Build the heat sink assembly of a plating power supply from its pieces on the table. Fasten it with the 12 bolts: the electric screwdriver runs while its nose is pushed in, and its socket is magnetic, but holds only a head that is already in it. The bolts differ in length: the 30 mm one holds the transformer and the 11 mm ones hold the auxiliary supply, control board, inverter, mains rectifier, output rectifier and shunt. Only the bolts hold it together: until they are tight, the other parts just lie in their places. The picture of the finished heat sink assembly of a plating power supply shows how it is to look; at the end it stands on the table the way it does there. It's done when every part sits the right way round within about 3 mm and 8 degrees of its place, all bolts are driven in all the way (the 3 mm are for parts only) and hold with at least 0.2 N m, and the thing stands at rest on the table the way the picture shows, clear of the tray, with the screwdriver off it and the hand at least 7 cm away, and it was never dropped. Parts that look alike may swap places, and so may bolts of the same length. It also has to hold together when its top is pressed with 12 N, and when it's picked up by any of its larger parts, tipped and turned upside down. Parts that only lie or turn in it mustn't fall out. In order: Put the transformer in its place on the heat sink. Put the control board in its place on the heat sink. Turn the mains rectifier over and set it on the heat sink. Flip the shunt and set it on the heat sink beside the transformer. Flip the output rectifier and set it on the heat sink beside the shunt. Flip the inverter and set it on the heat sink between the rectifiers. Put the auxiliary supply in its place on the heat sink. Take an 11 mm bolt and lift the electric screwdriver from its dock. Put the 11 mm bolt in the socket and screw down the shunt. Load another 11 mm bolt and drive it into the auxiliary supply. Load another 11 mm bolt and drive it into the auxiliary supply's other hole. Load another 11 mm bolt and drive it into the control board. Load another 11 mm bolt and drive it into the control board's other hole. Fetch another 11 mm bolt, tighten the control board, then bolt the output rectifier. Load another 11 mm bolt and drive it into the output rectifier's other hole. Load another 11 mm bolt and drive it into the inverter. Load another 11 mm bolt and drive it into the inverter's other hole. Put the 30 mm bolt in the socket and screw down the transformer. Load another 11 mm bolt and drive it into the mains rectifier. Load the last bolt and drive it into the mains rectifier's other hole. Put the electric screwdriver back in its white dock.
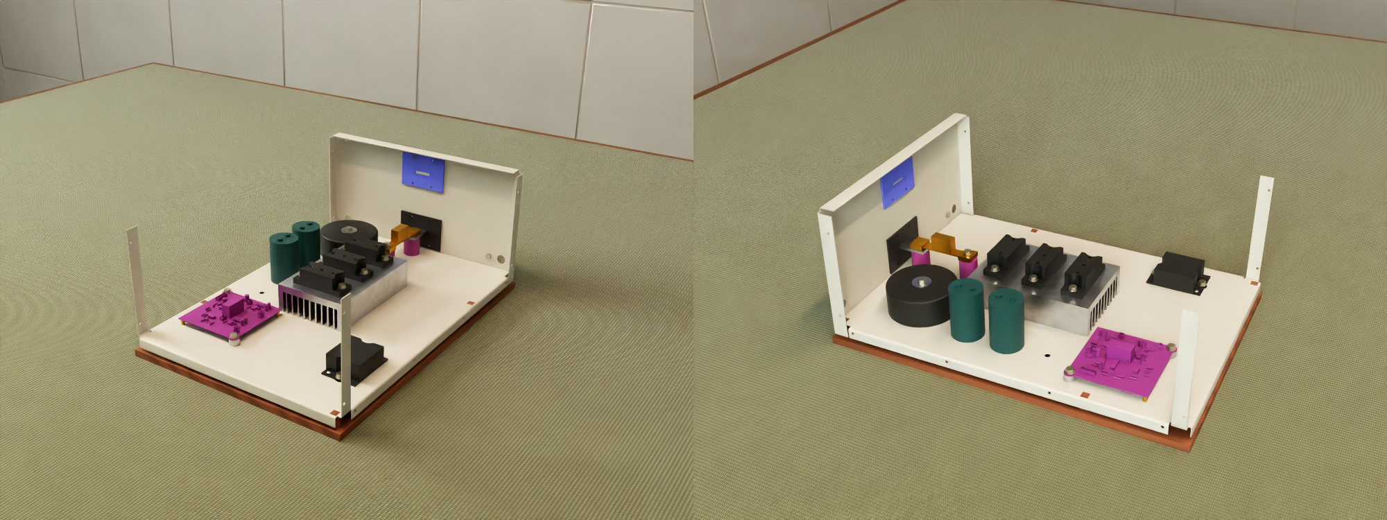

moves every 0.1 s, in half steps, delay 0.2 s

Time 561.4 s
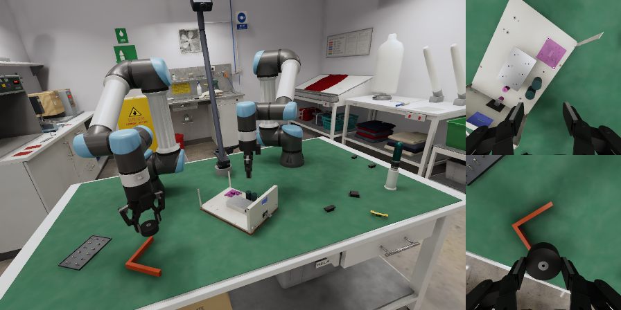C522 R422613393499600500574500567054 L507614469500600500509500600061

R579484548500494500500 L549502484499464498500
R580482550499494498500 L551502482499464498500
R577478549500492497500 L549502484500464500500
R578474546502492499500 L549504484502462499500
R578474546502494499500 L549508484502462499500
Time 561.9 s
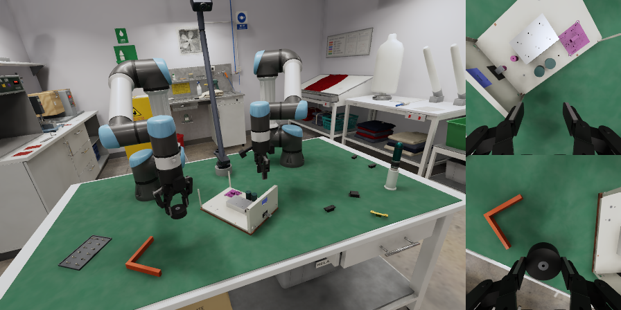C522 R443608406499600500570501571054 L521614465500600500475500597061

R575476546502494499500 L549508484500464500500
R575478546502494499500 L551506482499464498500
R576482545502494499500 L550504481499464498500
R578482546502494499500 L550506481500464500500
R576486548502494499500 L549506484500464500500
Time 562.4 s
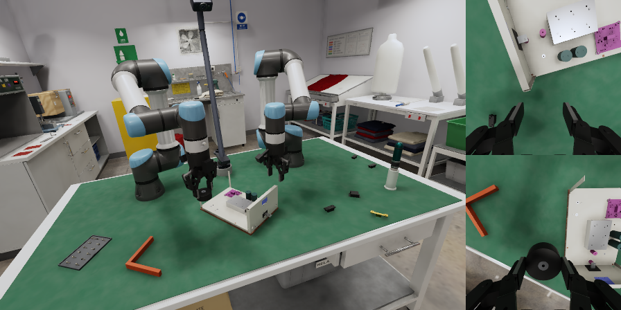C522 R465601419499600500565500576054 L534616460500600500442500582061

R575488546499494498500 L548506485500464497500
R576488545500494500500 L547506483500464497500
R581488544502494499500 L548508482500462500500
R579490542502494499500 L548508482500462500500
R578496544502494499500 L548510482500462500500
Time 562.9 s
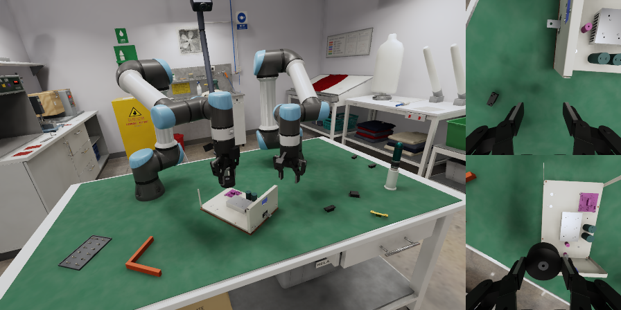C522 R486598432498600500561501579054 L548617455500600500418500557061

R576502545502494499500 L548510482500464500500
R578508546500494497500 L549508484499464498500
R574518542500494497500 L550510481499464498500
R564530534499494498500 L550514481502464499500
R546542526500496500500 L551516482502464499500
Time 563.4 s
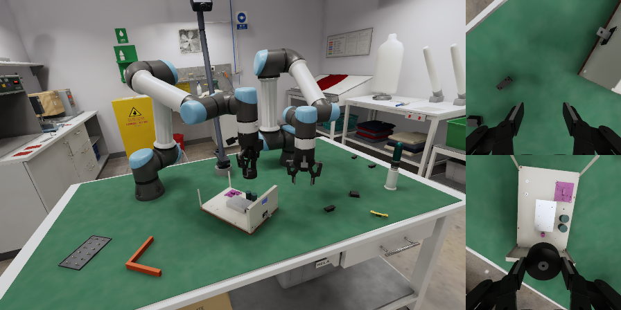C522 R507598444499600500556500583054 L561620450500600500403500525061

R530550516 L551514482499462498500
R514568509 L551516482499462498500
R503584503500500497500 L549516484500464500500
R496590498 L548520482500464500500
R496586495 L547526481500464500500
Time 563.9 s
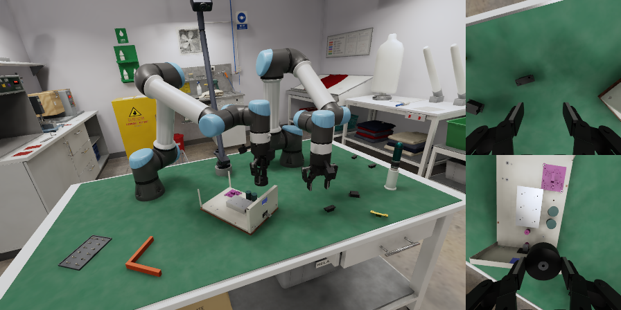C522 R517612450499600501554500584054 L575624445500600501401500489061

R499574496 L539534484500472500500
R500562497 L529542488499480498500
R500544500 L516540494499490498500
R497530500 L509536498
R497522500 L503526500
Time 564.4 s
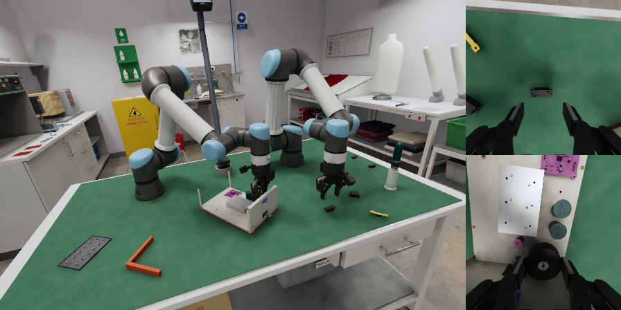C522 R516633449499600501554500584054 L585633441499600501407500464061

R497516500 L500518503
R500510500 L498510501
L500504500
hold
R500498500
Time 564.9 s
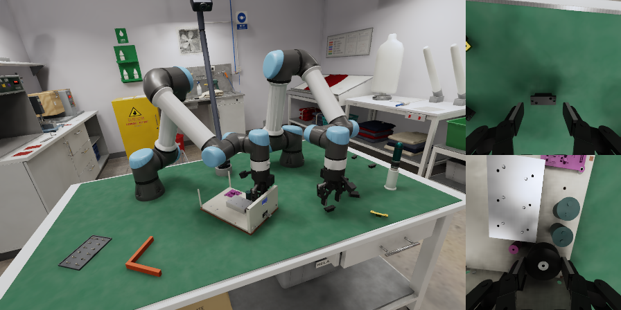C522 R516638449500600500554500584054 L586639441500600500407500463061

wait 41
R500504503 L498514501
R500508503 L498530504
R500508503 L498532504
R501504502 L500520503
R500504500 L498512501
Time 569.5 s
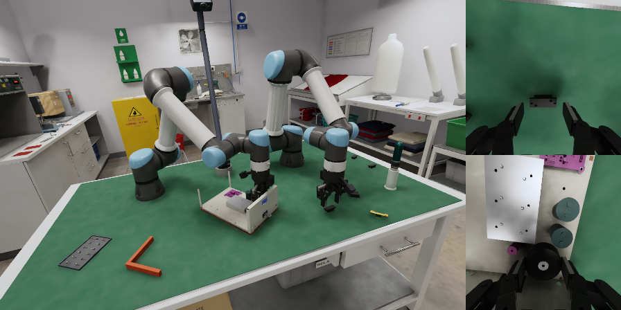C522 R516639450500600500554500584054 L586642442500600500407500463061

R500504500 L500510500
R500504500 L500508500
hold
R500502500 L500502500
hold
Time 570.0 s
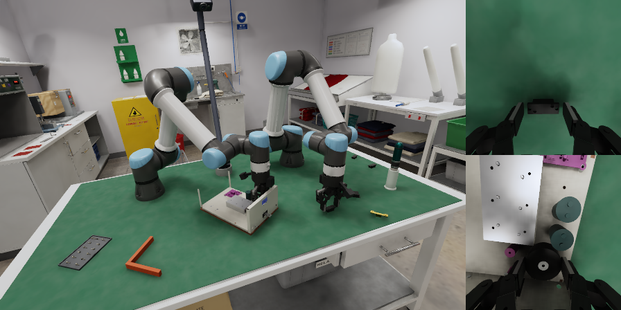C522 R516640450500600500554500584054 L586646442500600500407500463061

L500504500
hold
hold
L500500500500498500460
L500500500500498500460
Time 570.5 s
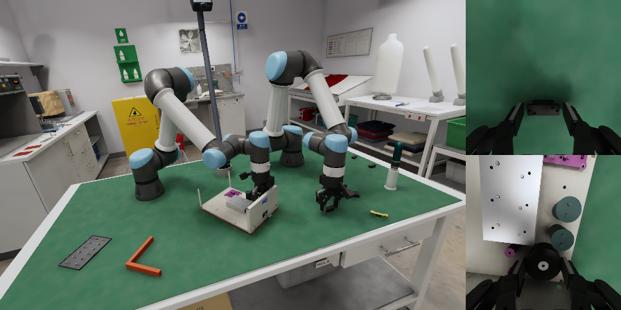C522 R516640450500600500554500584054 L586646442500600500407500463061

L500500500500500500460
hold
hold
L500500500500500500460
L500500500500500500490
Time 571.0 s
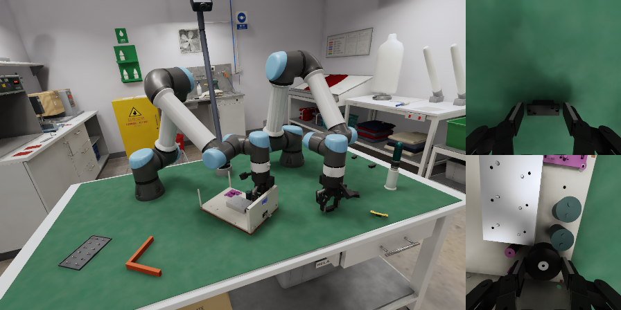C522 R516640450500600500554500584054 L586646442500600500407500463058

L500500500500500500490
L500500500500500500490
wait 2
L500494500
L500484500
L502476499
L500472500
L500482500
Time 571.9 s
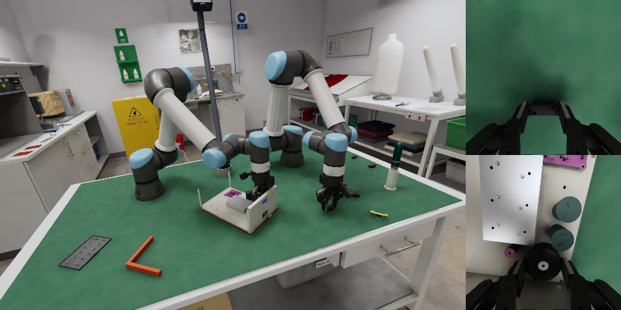C522 R516640450500600500554500584054 L586645442500600500407500463047

L500492500
hold
hold
hold
hold
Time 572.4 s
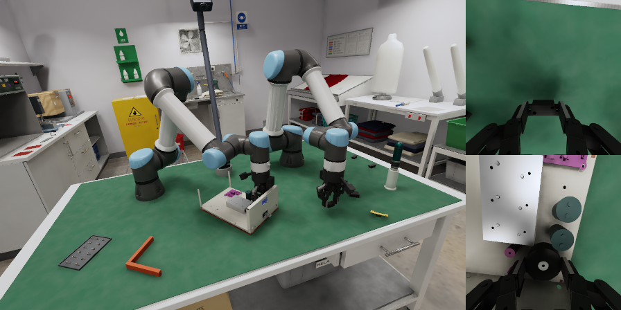C522 R516640450500600500554500584054 L586641442500600500407500463047

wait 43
R500502500500500500514 L500496500
R500502500500500500508 L496482501498500504500
L491466502498502510500
L481456503497502521500
L473452502498504531500
L470456502496504535500
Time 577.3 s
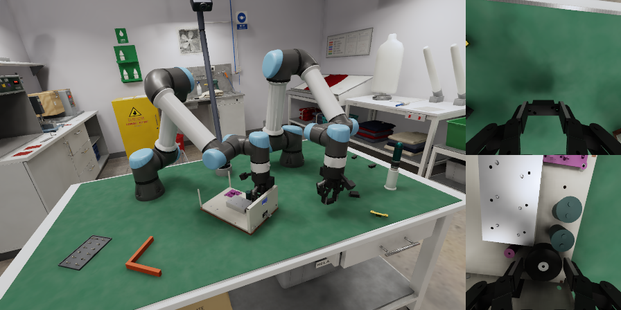C522 R516640450499600500554500584062 L584636442495600499407495464047

R500496500 L470460499496504538500
R500480500 L470464499494504539500
R500464500 L469464501493504538500
R500446500500498497500 L470464502493504538500
R499438498500494494466 L470468502494506539500
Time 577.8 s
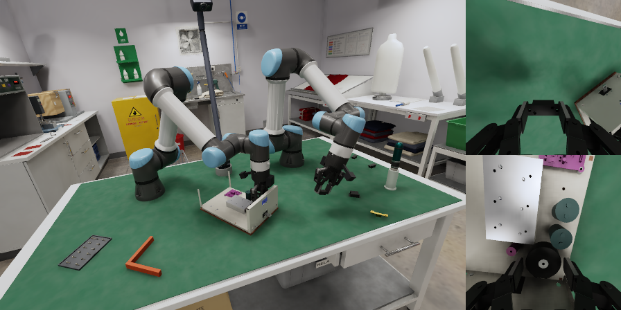C522 R516637450500600500554500584062 L576625443463593495413464468047

R499436496502490487500 L470470502493506541500
R499442496503486479500 L472472501493504538500
R500446497502484475500 L472474501493502538500
R500450497500484476500 L472476501493502538500
R500452494500484476500 L473476502492504539500
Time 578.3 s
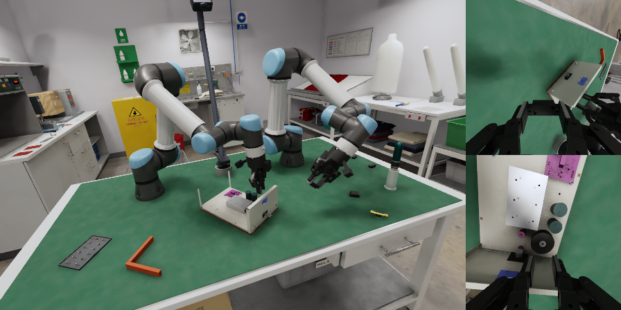C522 R516621449512599502546493588028 L568616443434575492429434475047

R499452493500484473500 L471474504492504539500
R499452493499484472500 L470470502492502539500
R498454494498484473500 L474470501493502538500
R498454494496484474500 L474472504492504539500
R496454493496484474500 L473472505492504539500
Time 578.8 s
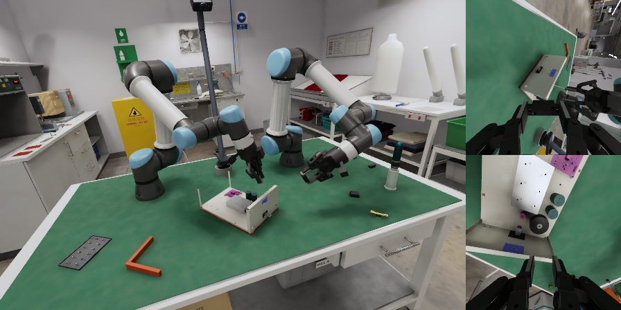C522 R516608448536593504529484594028 L560609444413547489455413482047

R498452494496486474500 L474470504490502538500
R499452496496486474500 L473470502492502539500
R500454494495486473500 L473472502492502539500
R500456494495486473500 L470474502492502539500
R499452496493486471500 L470472502490500540500
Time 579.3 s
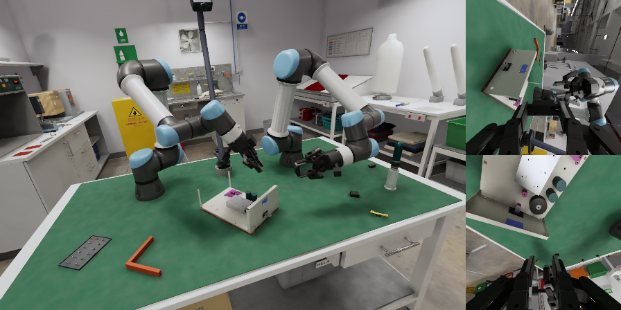C522 R515595446557582507512484598028 L553601445402515488487401490047

R498452494492488473500 L473472502490500540500
R498454494492488473500 L473470502492502539500
R500454494492488473500 L469468503490502540500
R503456495490490474500 L467468505490500540500
R505458496492490475500 L466468503492498539500
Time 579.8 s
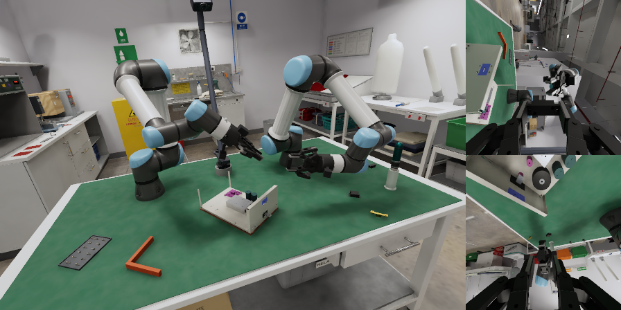C522 R515582445575566509496491599028 L544592446403480488520402498047

R507468496493492480500 L465466499492498536500
R511480498494494484500 L464468495492500531500
R516494500496496490500 L466476495496500520500
R517504501500498494500 L473482497
R514506501500500497500 L480488499
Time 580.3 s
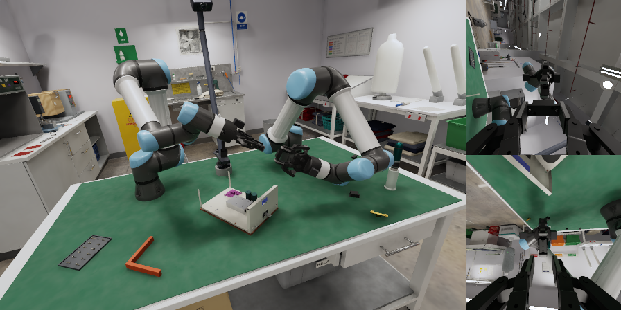C522 R517573444585551510488500599028 L535583446413452490547412505047

R508504501 L486492499
R506504500 L492498499
L497500500
R500500500
hold
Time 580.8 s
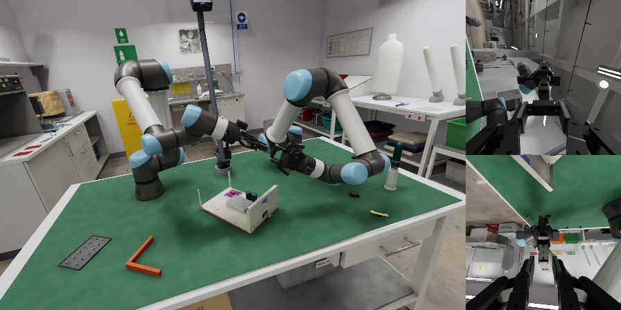C522 R519574444586550511488500599028 L530581445414450490549413506047

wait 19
R508506501
R523514502
R528518502
R522516504500500497500
R514510504
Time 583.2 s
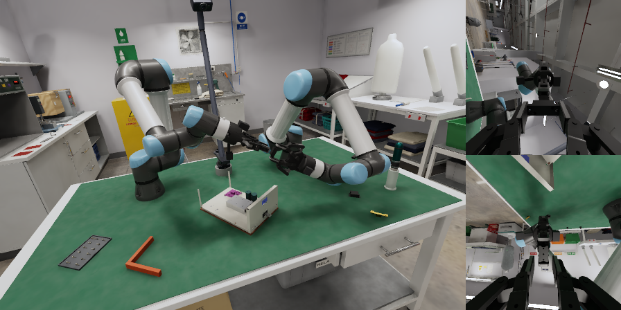C522 R522575444586550511488500599028 L531581445414450490549413506047

R510506502
R507502499
R504502499
R503502500500500500472
hold
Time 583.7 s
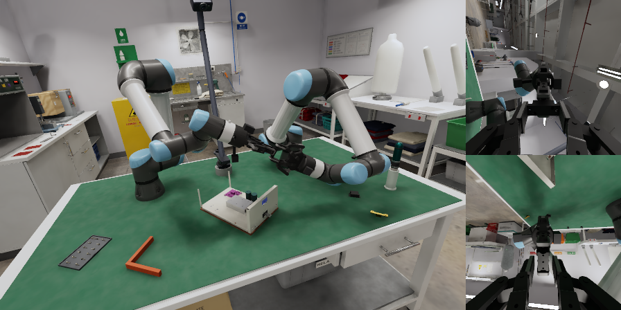C522 R526578445586549511488500599028 L531581445414450490549413506047

hold
hold
hold
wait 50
L500500500501500502515
L498500501501500502514
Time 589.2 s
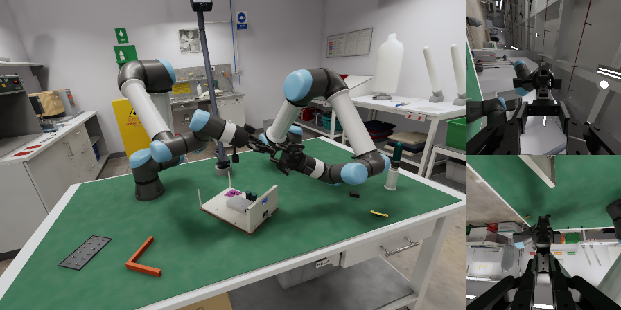C522 R526578445586549511488500599016 L531581445414450490549413506047

hold
hold
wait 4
L506502500
L521510503
R497500500 L541522504499500498500
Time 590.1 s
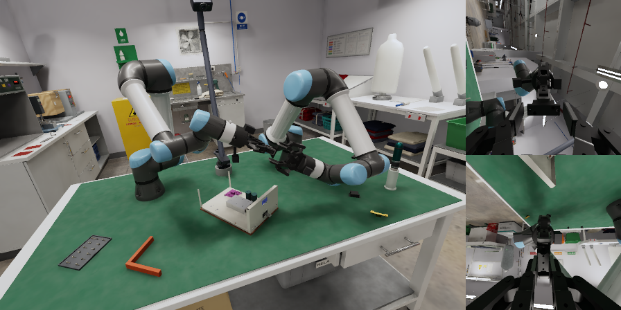C522 R526578445586549511488500599016 L530581446414450489550413505061

R489494499 L562534504498498491500
R479488497 L575540501496498483509
R469486495500500503500 L571538496493498471500
R463486497497498505500 L562534492493496464500
R464494502494496508500 L557528490493496461500
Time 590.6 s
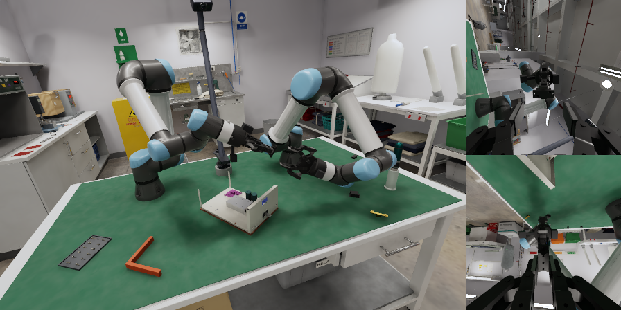C522 R524577444587549511488500599016 L543588446411455489544411507064

R467508505491496514500 L552526489493496461500
R470520508487494519500 L548524488493498461500
R472526511484492522500 L545524485494498460500
R475530511484490522500 L545524485491498460500
R474532510484490522500 L545524485491500460500
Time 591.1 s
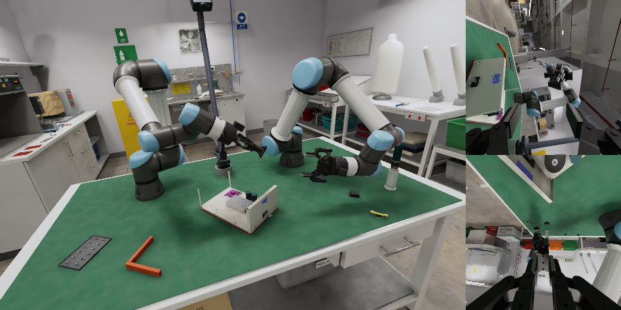C522 R514578445581557510484506599016 L559596444402485489513402515070

R474532510486490523500 L545524485491500460500
R474532510487490522500 L545524485491500460500
R475534511487488522500 L546524486493502461500
R476536513487488522500 L548524488494504460500
R478536511487488522500 L547524491494504460500
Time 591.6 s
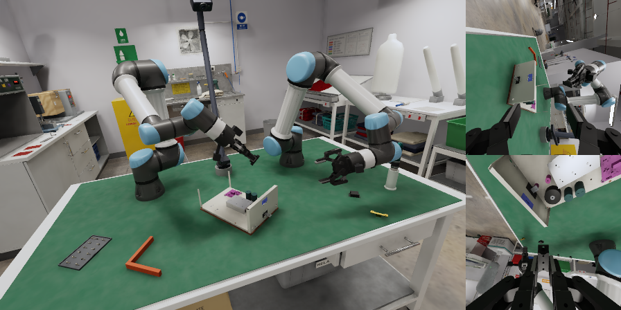C522 R507586448568573508472515595016 L572603440403519488478405522070

R479534510488488523500 L547522493491504460500
R479534510488486523500 L547522493493506461500
R477534510488486523500 L547522491494506460500
R478534511490488522500 L547524491496506461500
R481534511490486522500 L547524491496508461500
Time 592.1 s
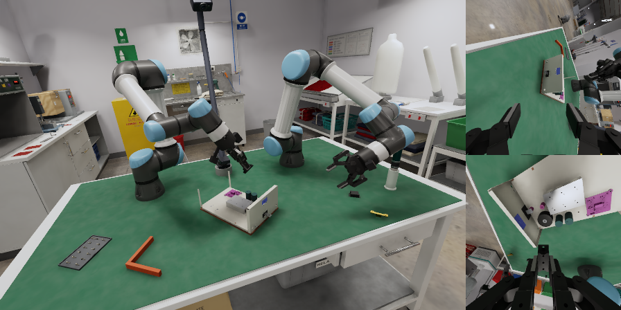C522 R501596451550586507457518589016 L586610437415551490448420530070

R481536511491486521500 L549524489496510461500
R478536511491486521500 L550524488496510461500
R477536510493486522500 L549524489496510461500
R479536510493484522500 L547524491497510460500
R479540510493484522500 L549524492498512462500
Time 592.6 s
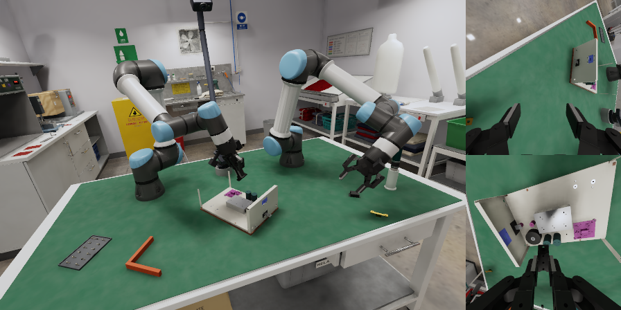C522 R495606454531595504443515581016 L600616434436577493427443538070

R479540513493486522500 L549526492500512463500
R479542510496486522500 L549526489500512463500
R482544507497486521500 L550526488500514460500
R485548507497486518500 L550530488501514462500
R488548508496490514500 L546536492503512463500
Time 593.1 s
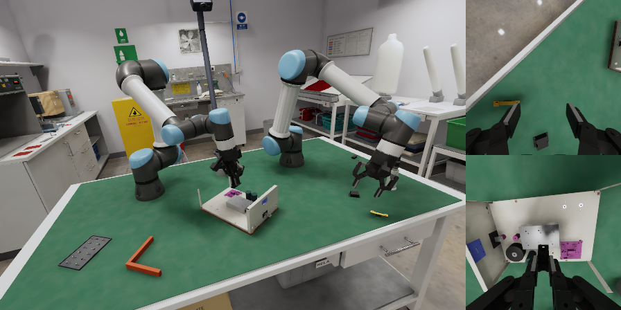C522 R489617457510599501429506570016 L614623431465594496416471546070

R492542507 L542540493504512465500
R498532504500498503500 L534540494503512470500
R500522500 L520540496501508480500
R500516500 L509536498
R500512500 L500528500502502496500
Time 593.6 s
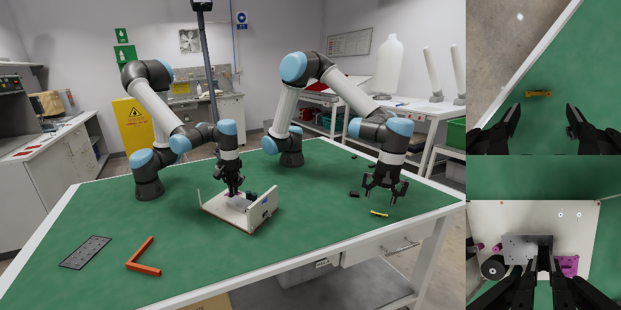C522 R487628458499600500424500565016 L627632428495600500417496555070

R500510500 L497518500
L497510500
hold
hold
hold
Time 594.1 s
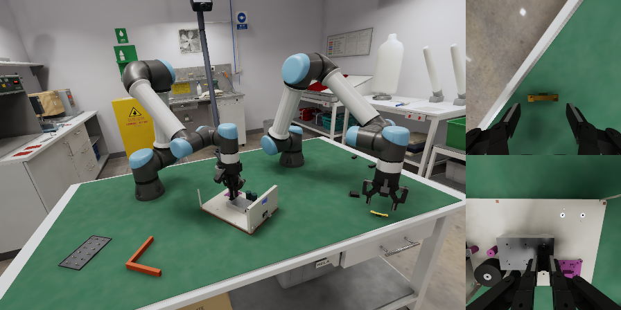C522 R487632458499600500424499565016 L628638428500600501418499557070

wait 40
R500502500 L500502500
R498506501 L499518498
R498508501 L500536497500498500500
R498508501 L500534497
R500506500 L500520500
R500504500 L500510500
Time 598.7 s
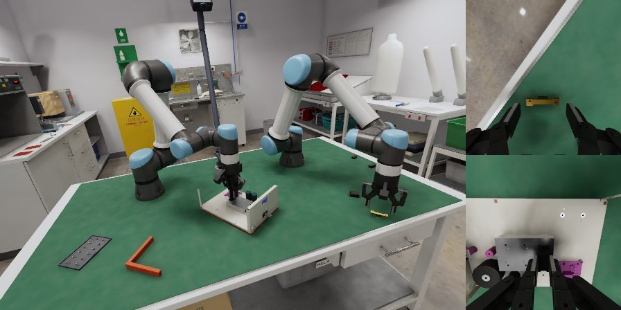C522 R486633459499600500424499565016 L627642428500600501417499556070

R500504500 L500508500
L500508500
R500504500
L498504501
hold
